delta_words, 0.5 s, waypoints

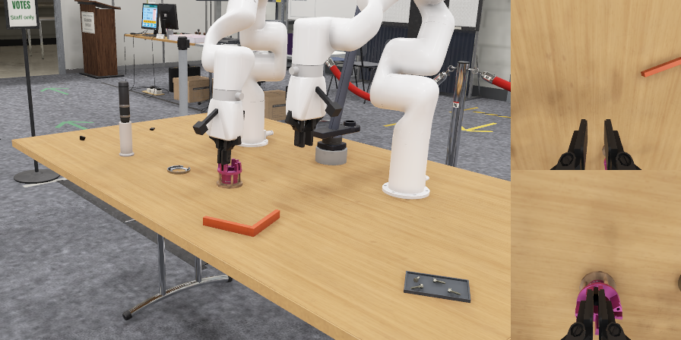R -75 418 1509, -4 100 -4, -75 0 66, 6. L 127 336 1401, 0 100 0, -76 0 -65, 20. Camera 510, 1 29 96, 100 -2 0

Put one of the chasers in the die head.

R right 2 down 2 away 2 tipnear 1 tipleft 1 close 6 L right 0
